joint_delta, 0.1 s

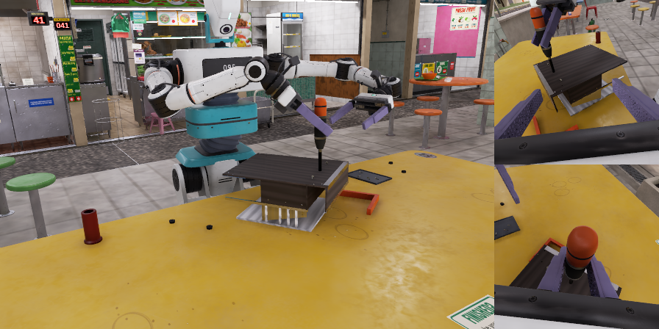R joints 77 13 -63 72 -102 61 -11, 630 88 263, 35 66 -67, 88 -47 0, 34. L joints 73 76 -83 83 -22 69 -92, 485 286 239, 20 -91 -36, -98 -21 0, 128. Torso joints 343. Base. Camera 1543 -577 500, -87 40 -29, 42 91 -4

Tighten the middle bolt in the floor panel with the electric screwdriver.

R527510446493543470504466 L505499501498498503506500 T495
